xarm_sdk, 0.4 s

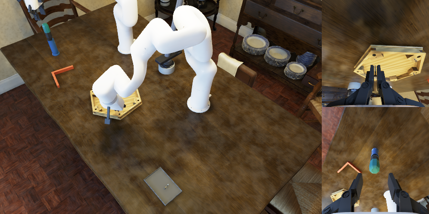R 450 -603 285, 1 0 -100, -80 -60 0, 56. L 449 122 94, -30 -25 -92, 62 -79 1, 6. Camera 828 886 1084, -42 -48 -77, -75 66 0
right.set_servo_cartesian([450.5, -603.2, 285.5, -179.8, -0.3, -53.0])
right.set_gripper_position(536)
left.set_servo_cartesian([448.8, 122.4, 94.2, 179.5, 23.0, 37.8])
left.set_gripper_position(57)

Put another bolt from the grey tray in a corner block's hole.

right.set_servo_cartesian([450.2, -603.4, 285.5, -179.8, -0.3, -53.0])
left.set_servo_cartesian([448.5, 119.5, 79.2, 180.0, 22.5, 39.0])
left.set_gripper_position(3)
